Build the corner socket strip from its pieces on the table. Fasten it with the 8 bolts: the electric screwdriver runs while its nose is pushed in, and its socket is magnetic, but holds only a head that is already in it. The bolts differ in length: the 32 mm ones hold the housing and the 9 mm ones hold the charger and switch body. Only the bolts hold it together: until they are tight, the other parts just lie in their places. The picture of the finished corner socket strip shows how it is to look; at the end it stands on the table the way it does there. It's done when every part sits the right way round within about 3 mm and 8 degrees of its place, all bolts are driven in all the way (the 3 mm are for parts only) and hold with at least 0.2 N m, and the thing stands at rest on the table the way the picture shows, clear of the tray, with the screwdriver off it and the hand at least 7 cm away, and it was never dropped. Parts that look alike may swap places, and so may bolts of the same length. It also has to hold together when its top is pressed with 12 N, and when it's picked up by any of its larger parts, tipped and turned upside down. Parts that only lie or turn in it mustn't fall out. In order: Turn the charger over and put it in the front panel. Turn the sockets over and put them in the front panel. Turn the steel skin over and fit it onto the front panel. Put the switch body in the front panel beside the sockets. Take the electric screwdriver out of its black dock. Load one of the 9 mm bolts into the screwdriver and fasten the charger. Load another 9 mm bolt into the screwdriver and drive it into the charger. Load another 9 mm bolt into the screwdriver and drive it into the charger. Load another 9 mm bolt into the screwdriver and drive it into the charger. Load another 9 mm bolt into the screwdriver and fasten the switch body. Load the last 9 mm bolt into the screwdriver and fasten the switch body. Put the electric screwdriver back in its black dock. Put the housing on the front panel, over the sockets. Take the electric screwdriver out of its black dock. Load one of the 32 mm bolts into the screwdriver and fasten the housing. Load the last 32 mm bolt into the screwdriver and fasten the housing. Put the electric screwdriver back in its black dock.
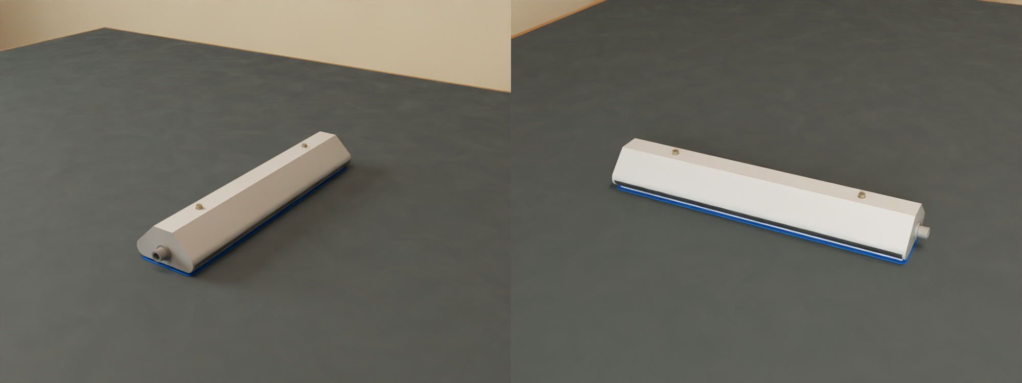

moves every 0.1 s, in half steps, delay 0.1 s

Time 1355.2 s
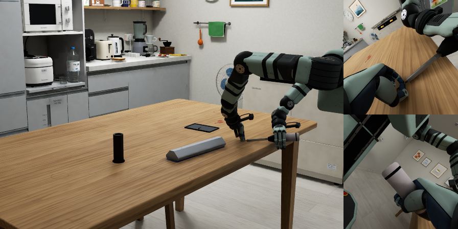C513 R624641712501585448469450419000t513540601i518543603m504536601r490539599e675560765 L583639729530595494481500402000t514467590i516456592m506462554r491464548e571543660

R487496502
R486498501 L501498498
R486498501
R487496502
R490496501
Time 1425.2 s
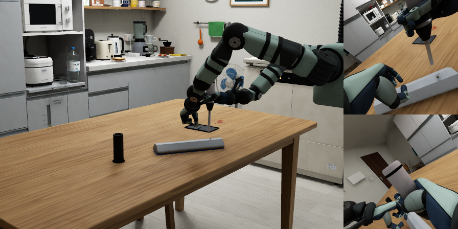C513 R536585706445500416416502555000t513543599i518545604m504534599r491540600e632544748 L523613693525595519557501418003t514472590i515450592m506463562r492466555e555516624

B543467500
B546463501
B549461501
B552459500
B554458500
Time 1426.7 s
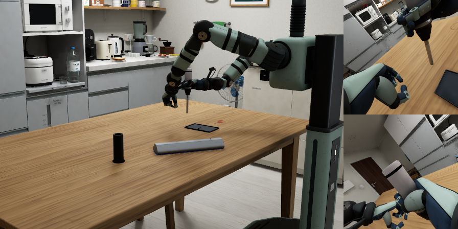C513 R515585796445500416416502555000t513543599i518545604m504534599r491540600e611544838 L502613782525595518558500418003t514472590i515450592m506463562r492466555e535516713

B510492500
hold
hold
hold
hold
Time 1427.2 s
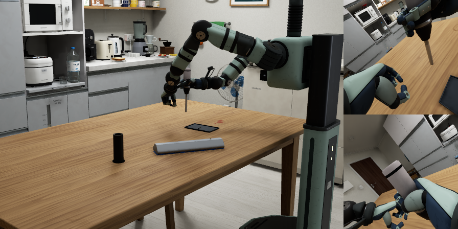C513 R514585800445500416416502555000t513543599i518545604m504534599r491540600e610544844 L501612786525595519558501418003t514472590i515450592m506463562r492466555e534516720

hold
hold
hold
hold
hold
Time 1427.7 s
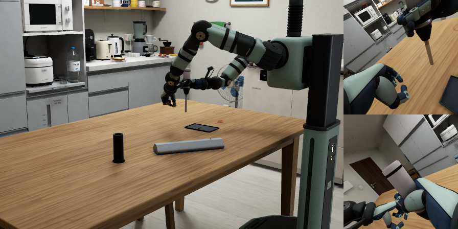C513 R514585800445500416416502555000t513543599i518545604m504534599r491540600e610544844 L501613787525595518558500418003t514472590i515450592m506463562r492466555e534516720

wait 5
Rr500497498
hold
hold
hold
R506496501 L507496499500502500500t500499500
R511494504 L512492500500508500500
R517490507r500499500 L516490500500516500500
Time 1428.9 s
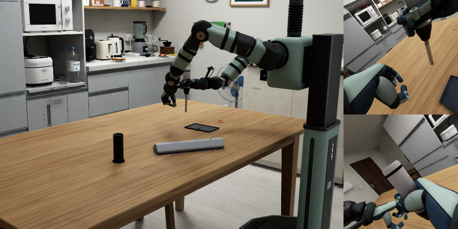C513 R514585800445500416416502555000t513543599i518545604m504534599r490539598e610544844 L501613787526595518557500418003t515472590i515450592m506463562r492466555e534516720

R522488510 L521492500499524502500
R523488513 L522498501499532502500
R526488515503502499500r501497499 L522502501500536500500
R529486514 L521504500498538499500
R531484515 L523504499497538501500
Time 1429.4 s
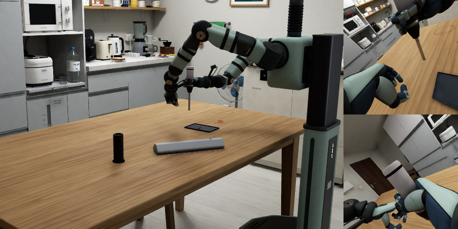C513 R519583803445501417417502555000t513543599i518545604m504534599r490539599e613541847 L506612787529595512536500407002t515471590i515450592m506463562r492466555e533516721

R533484519r500499500 L525504500499538502500
R537482521500502500500 L525504500500538500500
R539482520 L523502499500536500500
R538482522r500498499 L523504499500536500500
R538482522503500499500 L523504499499538502500
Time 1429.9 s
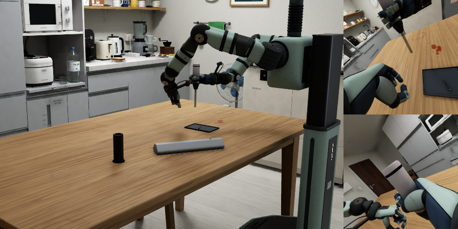C513 R526580808443501418418502557000t513543599i518545604m504534599r491540599e618535853 L511613786531595501506499400002t515471590i515450592m506463562r492466555e533520726

R537482521503502499500 L523506499499538502500
R537480521 L523506499499538502500
R538480522 L523506499498538499500
R539482520 L522504501500538500500
R539482520503502499500 L522504501499536502500
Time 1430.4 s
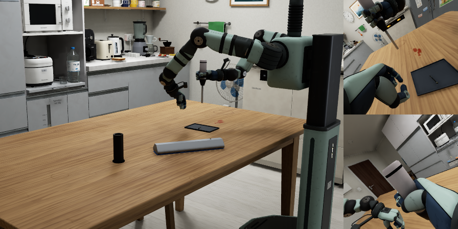C513 R536575814442502418418502558000t513543599i518545604m504534599r491540599e625529858 L517615786528595489468498405002t515471590i515450592m506463562r492466555e533524733

R538482519 L523506499499536502500
R538482519 L526506499500538500500
R539484517500500500500 L525506500500538500500
R538482519 L523506499499538502500
R538482519503502499500 L523506499499538502500
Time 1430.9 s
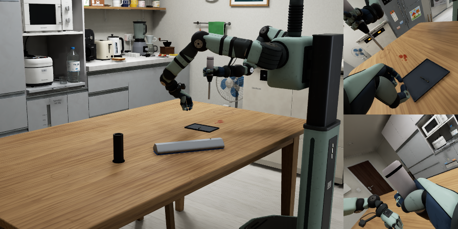C513 R545571819441502419419502559000t513543599i518545604m504534599r491540599e633525862 L522617786522596480437498422002t515471590i515450592m506463562r492466555e534528740

R536480518503502499500 L524506498500538500500
R536482518 L524508498500536500500
R536482518 L523508497501536503500
R538484519 L523510497501538503500
R538482519502502501500 L523508499502538501500
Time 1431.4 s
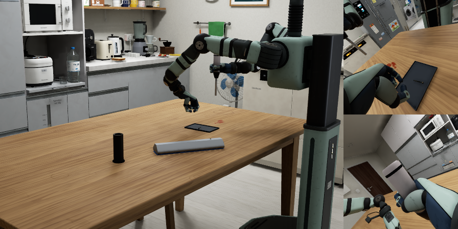C513 R554567825440503420420502560000t513543599i518545604m504534599r491540599e643520865 L527620786513596474415497448002t515471590i515450592m506463562r492466555e537531748

R538484519 L523510499500538500500
R538484519501502498500 L522510498499538502500
R538482519 L523512497499538502500
R538482519503502499500 L523512497502538501500
R534484517 L520512497502538501500
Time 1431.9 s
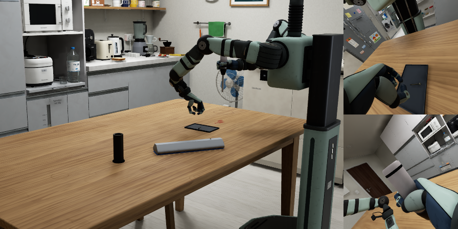C513 R564563831439503421421502561000t513543599i518545604m504534599r491540599e654516868 L532623786502596471402496481002t515471590i515450592m506463562r492466555e542533758

R531484515 L518512496500538500500
R529484514 L516514495499536502500
R526486510 L516516495501536503500
R523490508501502498500 L515514497502536501500
R519492506 L512514495500534500500
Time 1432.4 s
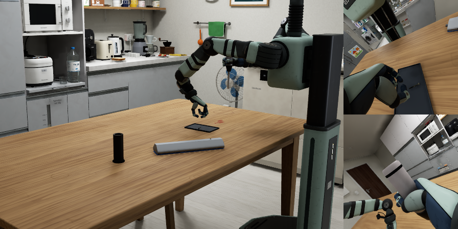C513 R571560835438503421421501562000t513543599i518545604m504534599r491540599e664512868 L536627786492596472401495511002t515471590i515450592m506463562r492466555e549535767

R515490506 L507518495500526500500
R513492505 L507526495502514501500
R508494502 L505526496502506501500
R504494500
L502502497
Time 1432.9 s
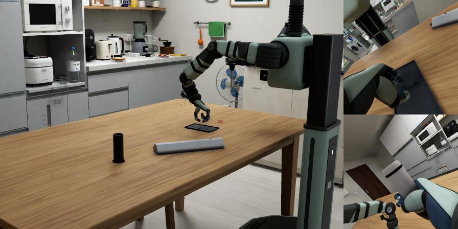C513 R576559838438504422422502563000t513543599i518545604m504534599r491540599e669511867 L538633786486596476406495534002t515471590i515450592m506463562r492466555e554539772

hold
R500498496
hold
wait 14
L500500496
L498504487
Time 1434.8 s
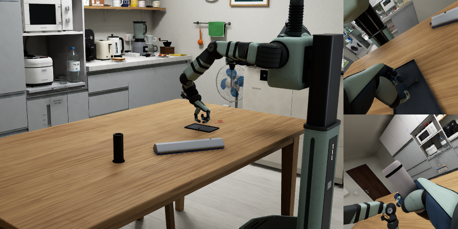C513 R576558838438504422422502563000t513543599i518545604m504534599r491540599e669511867 L538633786486596476406495534002t515471590i515450592m506463562r492466555e554539772

L494506478
L491510472
L489514471
L492518477
L497518485
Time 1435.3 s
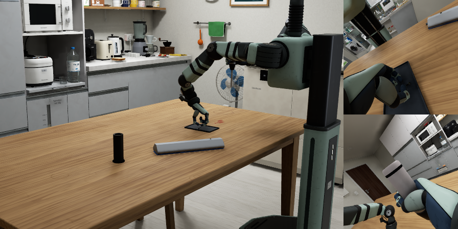C513 R576558838438504422422502563000t513543599i518545604m504534599r491540599e669511867 L536636780486596476406495534002t515471590i515450592m506463562r492466555e553540772

L499514490
L499508493
L502506497500500500500
hold
L501502498
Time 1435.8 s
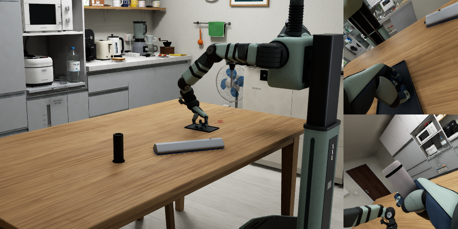C513 R576558838438504422422502563000t513543599i518545604m504534599r491540599e669511867 L536639779486596476406495534002t515471590i515450591m506463562r492466555e553543771

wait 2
Li499500501
hold
Lt500498500i500502501
Lt500496500i500504501
L501504498t500496500
Lt500496500i501504500
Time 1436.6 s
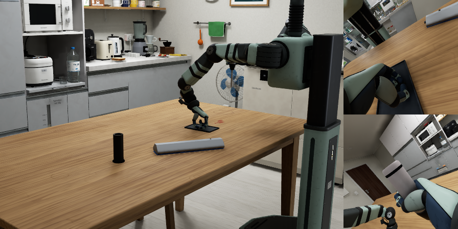C513 R576558838438504422422502563000t513543599i518545604m504534599r491540599e669511867 L536639779486596476406495534000t515469590i515453591m506463562r492466555e553544771

L499500497t500497500i501504500
Lt500502500i500500501
L499498497t500500499i500501499r500500499
Lt500498498i500502498m500500497r500500497
L502500497
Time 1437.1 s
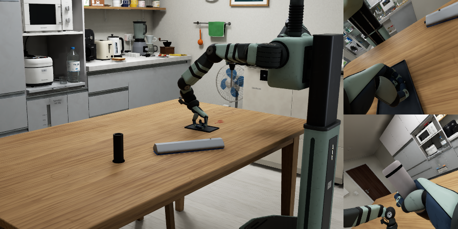C513 R576558838438504422422502563000t513543599i518545604m504534599r491540599e669511867 L535639779486596476406495534000t515468590i516455592m506463562r492466555e553544771

L502494497t500497499i500503499
L502486497m500500497r500500498
L502480497r500500498
L502480497t501496499i501504498m500500497r500500498
L502480497m500500497r500500498
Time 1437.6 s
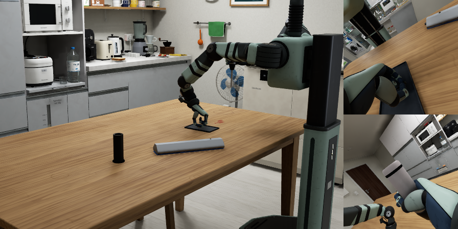C513 R576558838438504422422502563000t513543599i518545604m504534599r491540599e669511867 L535636779486596476406495534000t515467590i516456591m506463557r492466551e553541771

L503484495r500499498
Lm500500498
Lt500496498m500499498r500499498
hold
Lr500499499
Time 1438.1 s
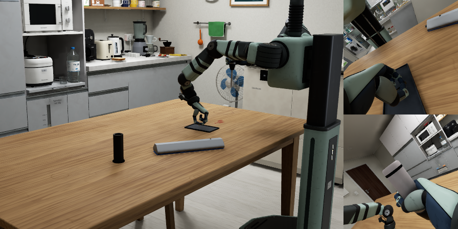C513 R576558838438504422422502563000t513543599i518545604m504534599r491540599e669511867 L536634779486596476406495534000t515467590i516456591m506463554r491465549e554539772

hold
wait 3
L501488498
L501470498
L501448498
L500432496
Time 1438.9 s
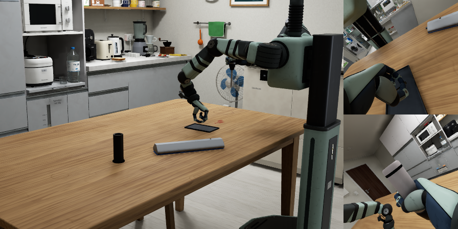C513 R576558838438504422422502563000t513543599i518545604m504534599r491540599e669511867 L536631779486596476406495534000t515466590i516456591m506462553r491464548e554536772

L501432494
L501444494
L500464496
L502484497
L502496497
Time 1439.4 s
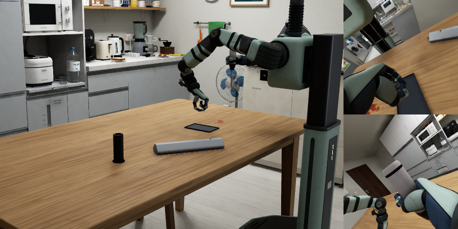C513 R576558838438504422422502563000t513543599i518545604m504534599r491540599e669511867 L535616779486596476406495534000t515466590i516456591m506462553r491464548e556525772

hold
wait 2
B499502500
B496507500
R501496494503500499500 B492514500
B487522500
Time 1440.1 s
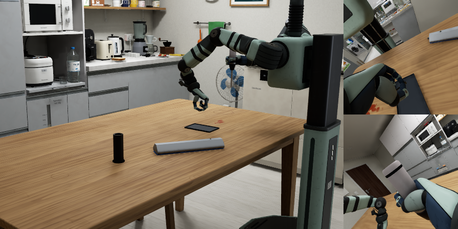C513 R576558838438504422422502563000t513543599i518545604m504534599r491540599e669511866 L535616779486596475406495534000t515466590i516456591m506462553r491464548e556524770

B483529500
B479535500
B476541500
R501498498 B473547499
B470551499
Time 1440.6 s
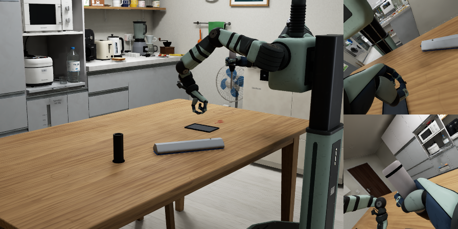C513 R573558818438504422422501562000t513543599i518545604m504534599r491540599e666510847 L533616759486596475406495534000t515466590i516456591m506462553r491464548e553524752

B468555500
B466558500
B465561500
B463562500
B463562500
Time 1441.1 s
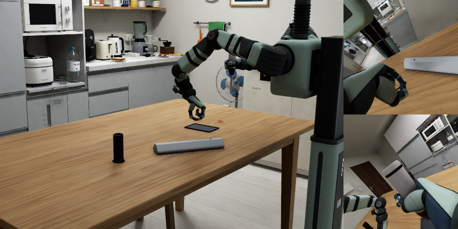C513 R568558785437504422422501563000t513543599i518545604m504534599r491540599e661511814 L528616726486596476406495534000t515466590i516456591m506462553r491464548e548524718

B463562499
B465562499
B466560500
B467556500
B469553500
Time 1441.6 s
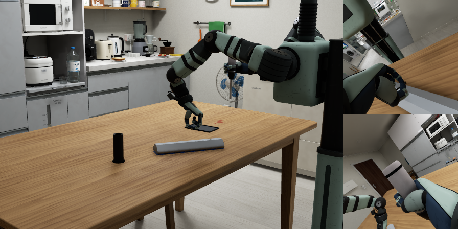C513 R563558751437504422422501563000t513543599i518545604m504534599r491540599e656511776 L523616692486596476406495534000t515466590i516456591m506462553r491464548e543524681

B472549500
B474543500
B477537500
B482532500
B486525499
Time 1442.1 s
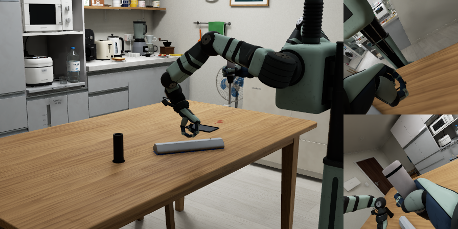C513 R558558718437504422422501563000t513543599i518545604m504534599r491540599e651511748 L518616659486596476406495534000t515466590i516456591m506462553r491464548e538524652

Rr500499500 B490518499
B493510500
hold
Rr500497499
hold
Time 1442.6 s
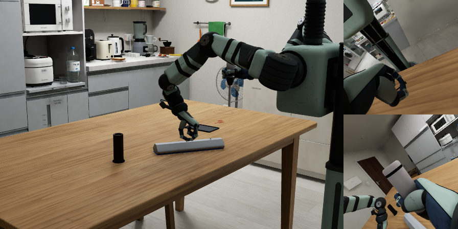C513 R557558709437504422422501563000t513543599i518545604m504534599r491540600e650511738 L516616650486596476406495534000t515466590i516456591m506462553r491464548e537524643

Lt501496497
Rr501496499
hold
hold
Rr500497499
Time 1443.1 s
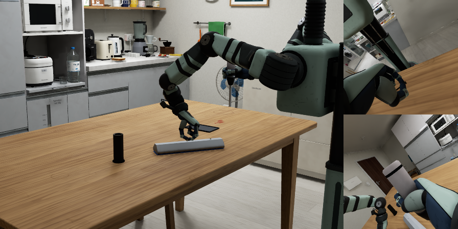C513 R557558709437504422422501563000t514543599i518545604m504534599r491539600e650511738 L516616650486596476406495534000t515467590i516456591m506462553r491464548e537524643

hold
hold
Rr501496498
hold
hold
Rr500498499
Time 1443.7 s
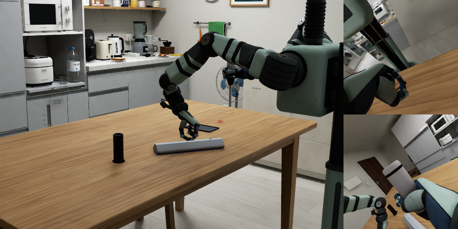C513 R557558709437504422422501563000t514543599i518545604m504534599r491539599e650511738 L516616650486596476406495534000t515467590i516456591m506462553r491464548e537524643

Rr500499500
hold
Rr500498499
R499496490503498499500r500497498 L501500498500498500500
R494496478506494497500 L502500501500492500500
R490502465512488495500 L503502504500486500500
R487512449517482494500 L503504506500480500500
R487522438520476493500 L505506507500476500500
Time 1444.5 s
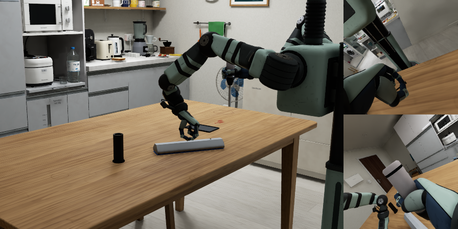C513 R556559706441508420420500559000t514543599i518545604m504534599r491539599e648509737 L517617651487596475404495529000t515467590i516456591m506462553r491464548e535525642

R489528430523472492500 L504506509501472498500
R494532430526472494500 L506506510501470498500
R498534430527472497500 L506504510500468500500
R501538432526470499500 L508506511500468500500
R504540436526470499500 L506506510501468498500
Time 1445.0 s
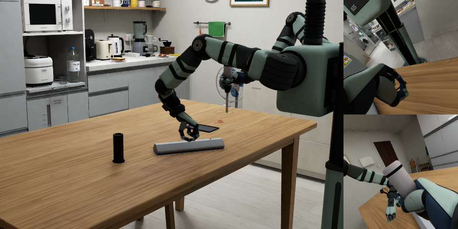C513 R554567688462528412408494538000t514543599i518545604m504534599r491539599e635506734 L518618655495596472400496504000t515467590i516456591m506462553r491464548e529526636

R508540440525472500500 L504508509501470498500
R512538442526472503500 L506508510498470499500
R517540445527472506500 L507506513500470500500
R519542449526472507500 L505504512500468500500
R523544451524472507500 L506504510501468498500
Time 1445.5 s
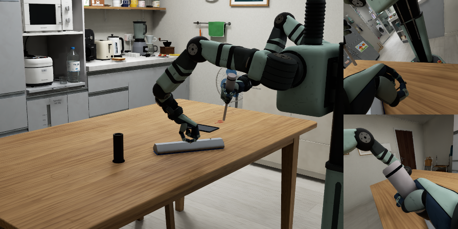C513 R557579673484548413401486510000t514543599i518545604m504534599r491539599e621507730 L519621658504596471403496475000t515467590i516456591m506462553r491464548e525528631

R524546456525470509500r500499500 L506506510501470498500
R525548459524470511500 L508506511501470498500
R527548460523472513500 L506508510500468500500
R528548463522472514500r500497499 L506506510500468500500
R528546467521472516500 L506506510501470498500
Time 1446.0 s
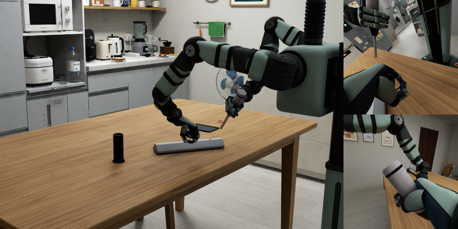C513 R563592663500563422404479483000t514543599i518545604m504534599r491540600e610512725 L520622661512596473413498451000t515467590i516456591m506462553r491464548e522528627

R526546474518472517500 L506506510501470498500
R525548475517472519500r501496498 L508508511500470500500
R523550479517472519500 L506506510500468500500
R524550481516472520500 L506506510501468498500
R524548486513472521500r500499500 L506508510501470498500
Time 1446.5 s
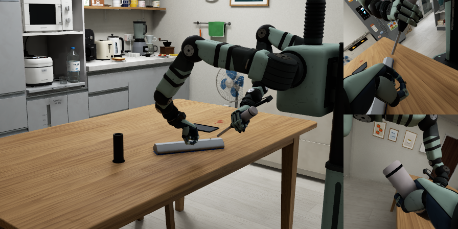C513 R570606655507575434416469456000t514543599i518545604m504534599r491539599e601521722 L522625664520595478430498429000t515467590i516456591m506462553r491464548e521527624

R522548489512472523500 L506508510500470500500
R519548495510472524500 L506508510500470500500
R518548496510472524500r500497499 L507508508502470501500
R516550500507472525500 L507510508503468499500
R514552503505472524500r501496498 L505512507501468498500
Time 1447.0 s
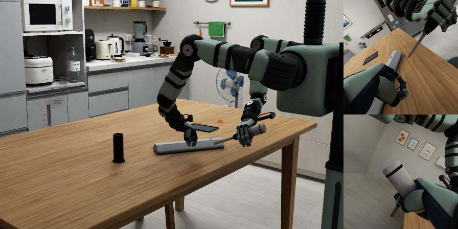C513 R575621653506583445441459431000t514543599i518545604m504534599r490539600e596532720 L523628668527595486455499410000t515467590i516456591m506462553r491464548e520526622

R512554507505472524500r501496498 L506512506500472500500
R510556510503476523500 L507510504500476500500
R509552509500482516500r500499500 L505510503502480501500
R503544502 L504518500500488500500
R501532498501498503500 L503518499500494500500
